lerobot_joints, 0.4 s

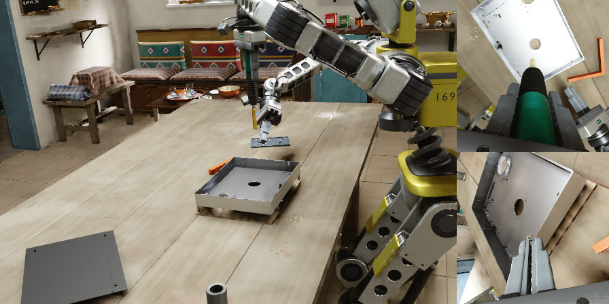R joints 78 69 -98 105 -46 43 -22, 420 -176 116, 10 79 -60, 52 -56 -65, 2. L joints 122 7 -94 74 -60 99 101, 424 -15 364, 0 1 -100, 54 -84 -1, 32. Torso joints 368. Base. Camera 238 1360 647, 18 -92 -34, -98 -16 -7
{"right_j1.pos": 77.7, "right_j2.pos": 69.2, "right_j3.pos": -98.2, "right_j4.pos": 105.5, "right_j5.pos": -45.6, "right_j6.pos": 43.4, "right_j7.pos": -21.6, "right_grip.pos": 1, "left_j1.pos": 121.9, "left_j2.pos": 7.3, "left_j3.pos": -93.7, "left_j4.pos": 74.2, "left_j5.pos": -59.6, "left_j6.pos": 99.3, "left_j7.pos": 100.9, "left_grip.pos": 29, "t1.pos": 368.5, "forward.pos": 0.0, "left.pos": 0.0, "turn_left.pos": 0.0}

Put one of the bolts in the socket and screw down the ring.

{"right_j1.pos": 71.7, "right_j2.pos": 67.0, "right_j3.pos": -92.5, "right_j4.pos": 106.2, "right_j5.pos": -41.4, "right_j6.pos": 40.1, "right_j7.pos": -40.7, "right_grip.pos": 0, "left_j1.pos": 122.1, "left_j2.pos": 6.7, "left_j3.pos": -93.4, "left_j4.pos": 73.8, "left_j5.pos": -59.6, "left_j6.pos": 99.1, "left_j7.pos": 100.8, "left_grip.pos": 0, "t1.pos": 368.6, "forward.pos": 0.1, "left.pos": -0.1, "turn_left.pos": 0.0}
